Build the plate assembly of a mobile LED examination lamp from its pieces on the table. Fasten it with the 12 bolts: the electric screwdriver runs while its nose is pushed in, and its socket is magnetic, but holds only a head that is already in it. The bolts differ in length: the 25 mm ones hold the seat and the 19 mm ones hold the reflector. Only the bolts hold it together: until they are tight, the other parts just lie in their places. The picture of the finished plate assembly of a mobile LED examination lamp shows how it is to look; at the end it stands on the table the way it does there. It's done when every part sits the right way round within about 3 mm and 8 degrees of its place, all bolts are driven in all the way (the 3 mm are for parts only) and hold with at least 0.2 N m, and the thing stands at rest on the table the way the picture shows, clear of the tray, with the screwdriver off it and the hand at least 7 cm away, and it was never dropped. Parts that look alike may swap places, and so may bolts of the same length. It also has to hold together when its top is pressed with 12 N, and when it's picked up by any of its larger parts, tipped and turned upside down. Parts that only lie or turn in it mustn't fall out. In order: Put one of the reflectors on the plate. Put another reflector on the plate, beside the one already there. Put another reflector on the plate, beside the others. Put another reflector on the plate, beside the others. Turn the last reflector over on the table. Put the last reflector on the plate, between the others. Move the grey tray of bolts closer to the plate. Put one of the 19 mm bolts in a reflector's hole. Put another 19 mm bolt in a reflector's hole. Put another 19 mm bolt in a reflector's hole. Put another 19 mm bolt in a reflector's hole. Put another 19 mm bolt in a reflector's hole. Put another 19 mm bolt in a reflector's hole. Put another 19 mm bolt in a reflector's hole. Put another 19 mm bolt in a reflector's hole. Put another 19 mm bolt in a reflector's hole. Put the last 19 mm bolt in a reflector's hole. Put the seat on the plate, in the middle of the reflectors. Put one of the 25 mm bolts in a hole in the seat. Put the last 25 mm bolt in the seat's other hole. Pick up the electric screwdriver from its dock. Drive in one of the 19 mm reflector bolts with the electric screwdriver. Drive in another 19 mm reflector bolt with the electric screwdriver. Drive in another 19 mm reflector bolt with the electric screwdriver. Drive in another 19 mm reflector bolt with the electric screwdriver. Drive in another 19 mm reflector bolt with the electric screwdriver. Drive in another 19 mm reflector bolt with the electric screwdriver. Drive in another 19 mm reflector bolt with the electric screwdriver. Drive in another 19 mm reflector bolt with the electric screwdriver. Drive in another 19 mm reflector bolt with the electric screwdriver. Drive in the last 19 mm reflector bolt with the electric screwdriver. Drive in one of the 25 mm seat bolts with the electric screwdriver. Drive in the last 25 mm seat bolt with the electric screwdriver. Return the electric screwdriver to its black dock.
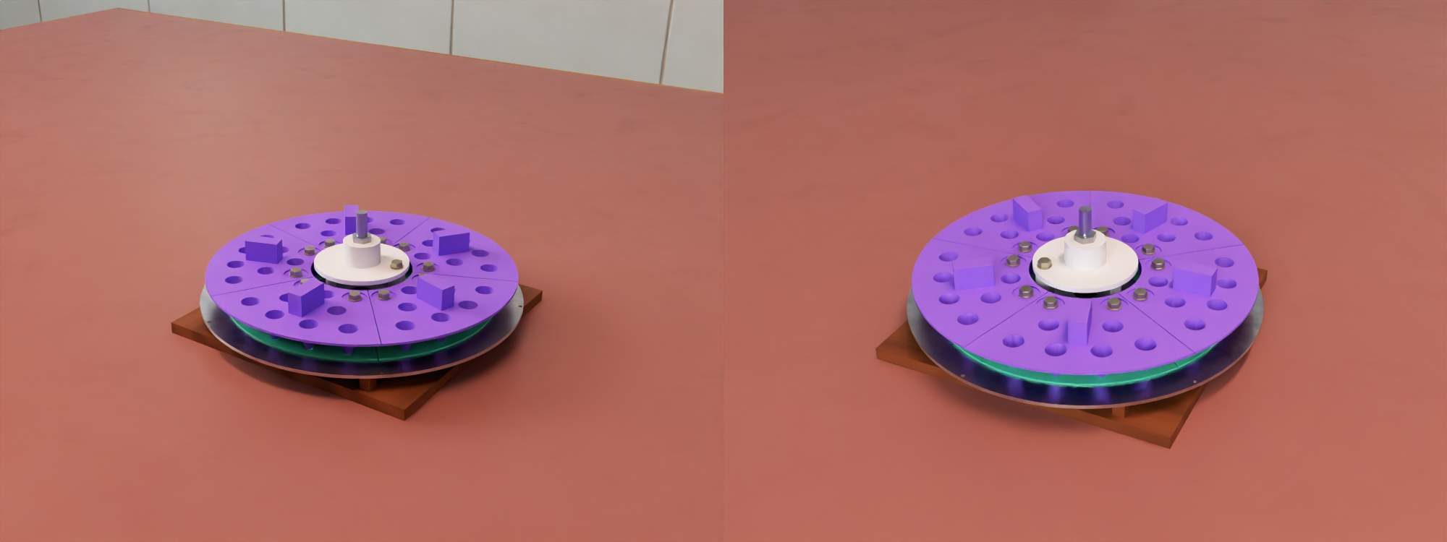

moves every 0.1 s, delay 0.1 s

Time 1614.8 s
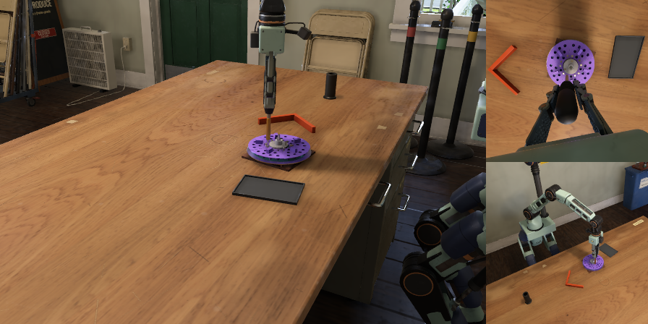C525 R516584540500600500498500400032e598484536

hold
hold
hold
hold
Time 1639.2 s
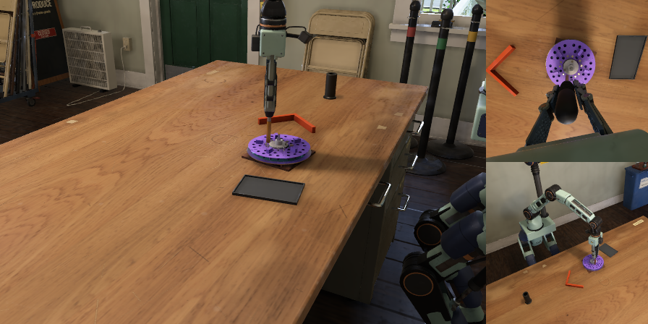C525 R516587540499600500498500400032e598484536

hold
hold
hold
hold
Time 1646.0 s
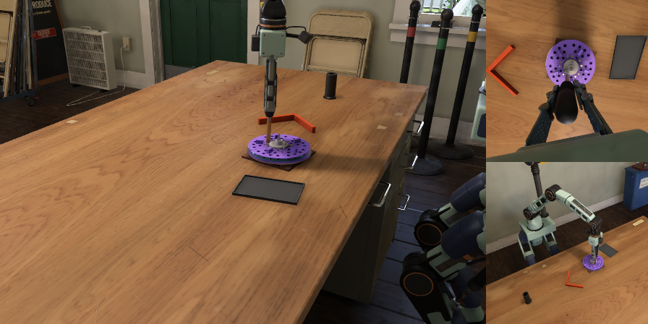C525 R516587540499600500498500400032e598484536

hold
hold
hold
hold
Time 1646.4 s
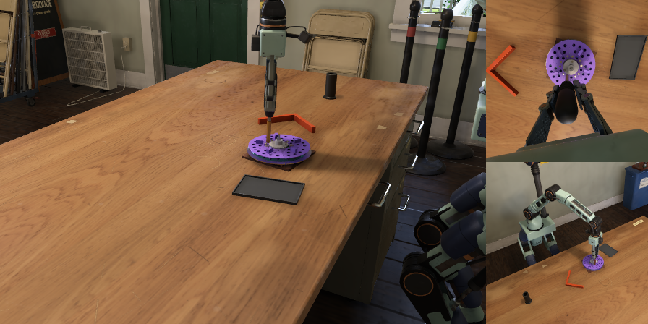C525 R516587540499600500498500400032e598484536

hold
hold
hold
hold
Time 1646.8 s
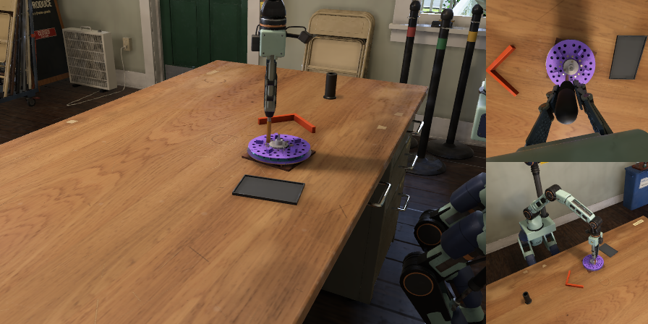C525 R516587540499600500498500400032e598484536

R500501496504501498500
R499501491509501497500
R498502486514500496500
R497503484516500496500
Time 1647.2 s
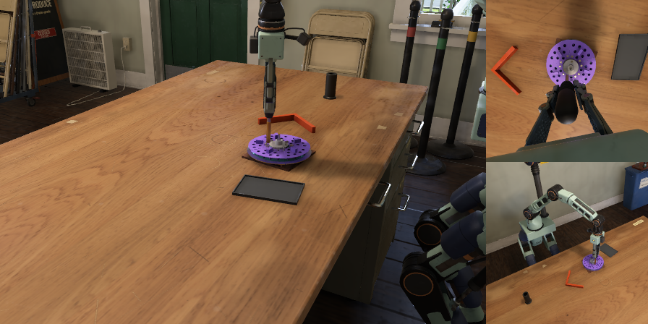C525 R515587536502599513497513401032e596487528

R497505484516500496500
R497506484516500496500
R497506486514500497500
R498506489511500497500
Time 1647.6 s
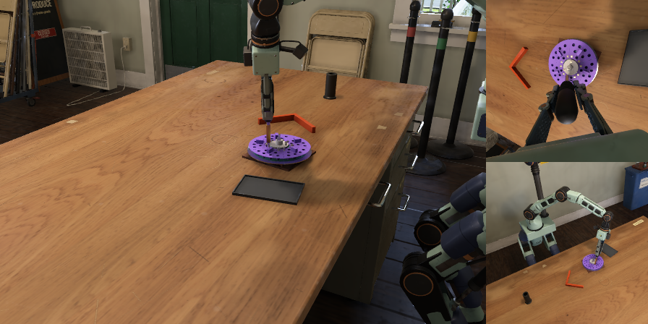C525 R514589528508592539499539408032e592497514

R498504495506500499500
R499502499
R500498500499500500500
R500495501
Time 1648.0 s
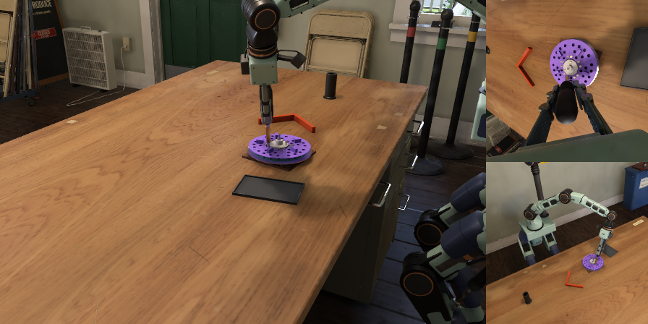C525 R514589528509590542499542409032e590500511

R501488505494500501500
R503481512488500503500
R502482514484500504500
R500490511483500504500
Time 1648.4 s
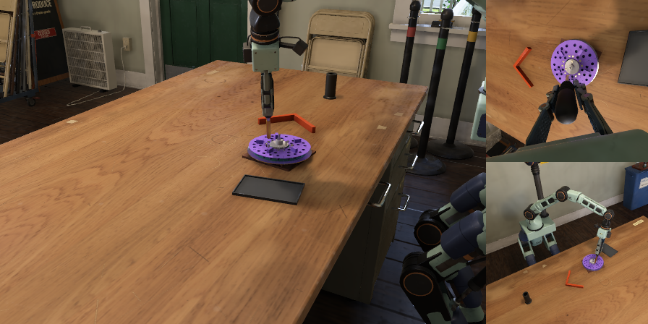C525 R514583532506596528498528404032e594491520

R497495508483500503500
R496497506484501503500
R496498503487501503500
R495498499491500502500
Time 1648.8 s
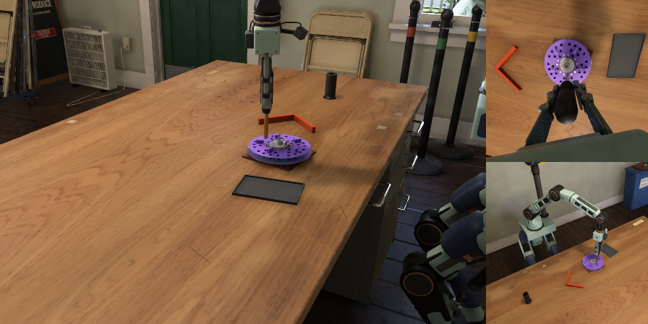C525 R513582534501600505496505400032e596487531

R496500498495500501500
R498502499
R500501500
R500500500
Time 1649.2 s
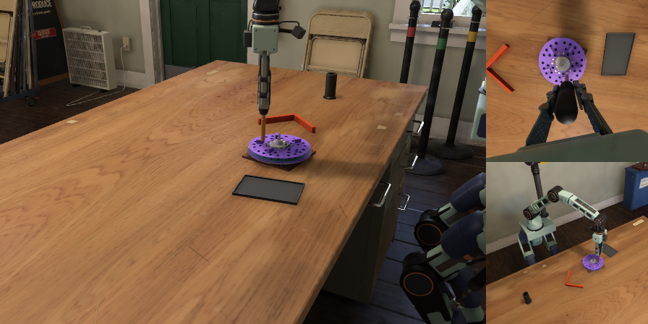C525 R512583534500600501496501400032e596487533

hold
hold
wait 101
R501499500e501499496
R502499500
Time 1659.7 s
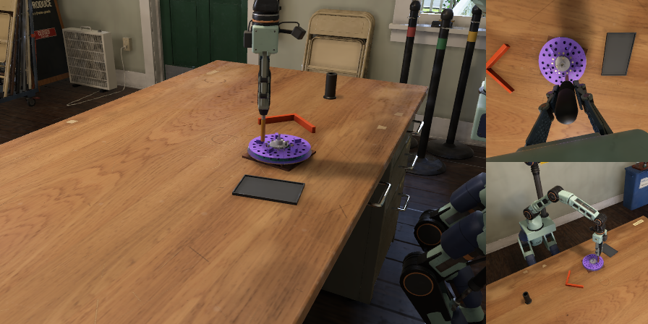C525 R512583534500600501496501400032e596487533

R503499498
R505500498
R506500498
R505500498
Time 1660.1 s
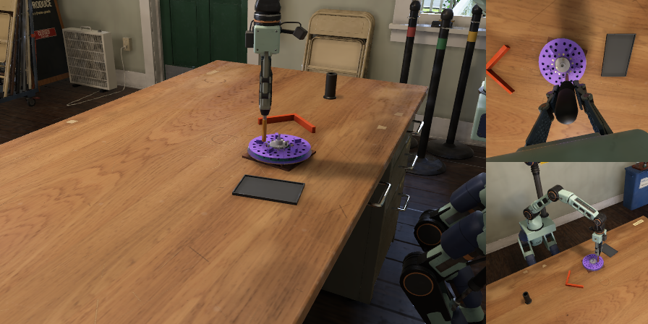C525 R513583533500600501496501400032e597485532

hold
R500500499
R500500500
R500501500
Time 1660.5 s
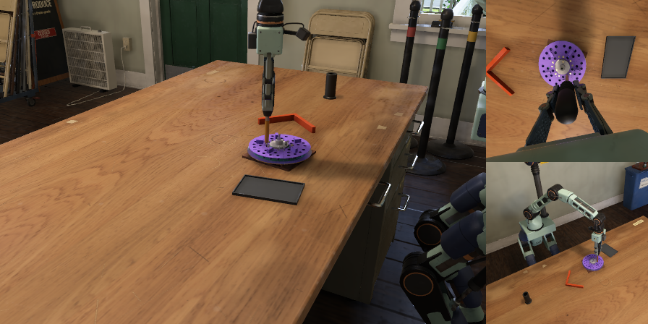C525 R514584533500600501496501400032e597485532

R500500500
hold
R500499500
R500500500
hold
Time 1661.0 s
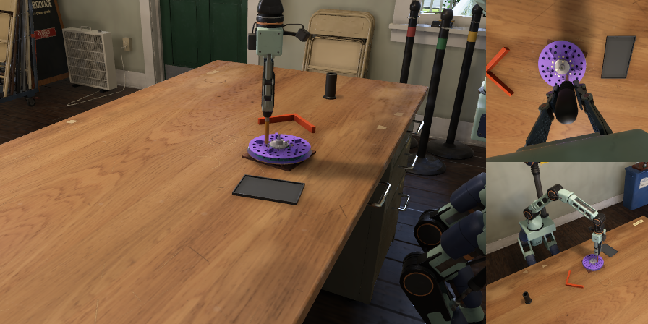C525 R514584533500600501496501400032e597485532

hold
R501501501
R501502501
hold
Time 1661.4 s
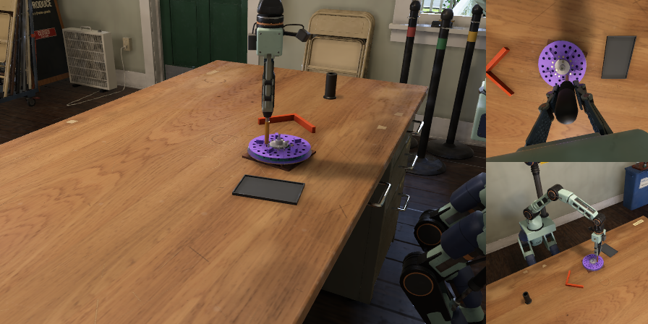C525 R514585533500600501496501400032e597485532

R500501500
hold
hold
hold
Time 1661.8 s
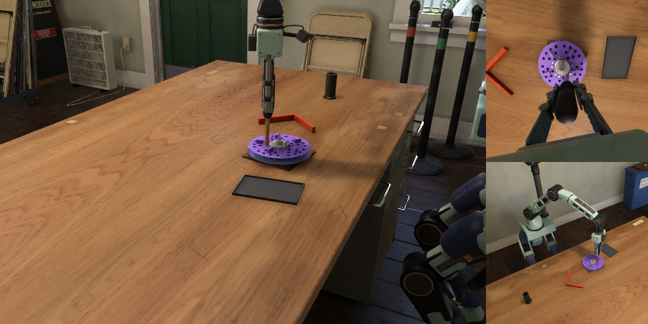C525 R514585533500600501496501400032e597486532

hold
hold
hold
hold
